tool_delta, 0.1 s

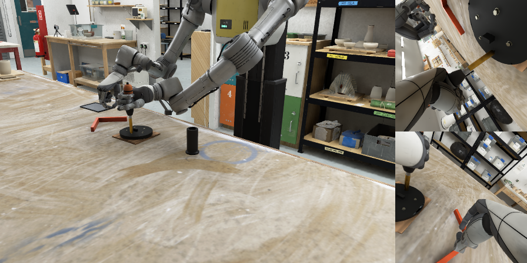R -361 384 1306, 0 100 0, -70 0 -72, 0, tips 18 39 122, 19 63 124, 7 47 80, -11 43 71. L -262 315 1070, -31 7 -95, 95 -5 -31, 0, tips 23 -64 115, 22 -41 73, 6 -40 72, -10 -37 66. Base. Camera 457, 0 35 94, 100 -1 0

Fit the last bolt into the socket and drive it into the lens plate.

R500500500500500500499t500500500i500500499m500500500r500500500 L505500501500500500500t502493495i500492488m500490492r499492494 B500500500
